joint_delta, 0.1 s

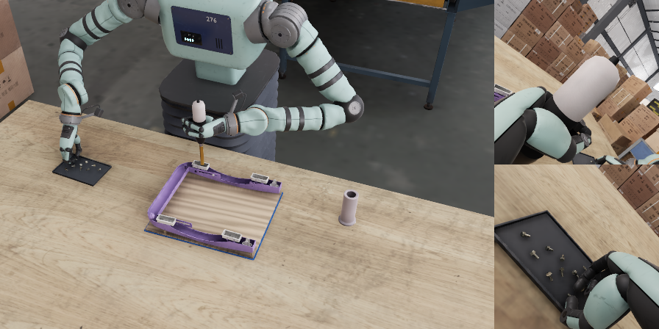R joints 8 57 -23 117 51 -71 61, 409 -304 5, -8 5 -100, 100 4 -8, 3, tips 15 29 91, 15 51 91, 6 37 62. L joints 3 46 -37 134 18 -9 111, 336 45 195, 1 -100 2, -100 -1 4, 0, tips 13 -31 102, 17 -37 103, 4 -35 101. Torso joints 240. Base. Camera 1477 688 1132, -71 -28 -64, -37 93 1

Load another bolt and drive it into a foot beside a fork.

R498496497495493506497499t500500500i500500500m500500500 L498507502498501507499500t507483493i497521486m500500500
